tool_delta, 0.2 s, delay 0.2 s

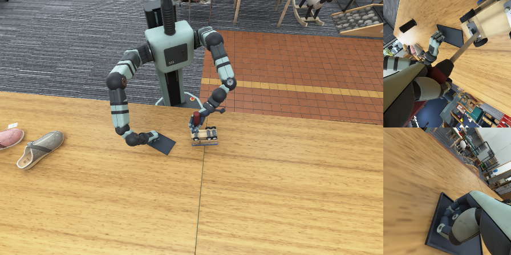R -239 983 469, 2 100 2, 71 -3 70, 0, tips 14 34 90, 16 45 91, 5 36 59, -8 34 52. L 18 778 414, -12 36 -92, 90 -36 -26, 0, tips 15 -54 98, 18 -64 105, 4 -33 101, -10 -49 102. Base. Camera 983, -1 87 49, 100 1 0

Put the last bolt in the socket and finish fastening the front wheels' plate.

R500500496500500500500t500501499i500498499m500500500r500500500 L504498502t502478484i500507499m501507496r500499500 B500500500
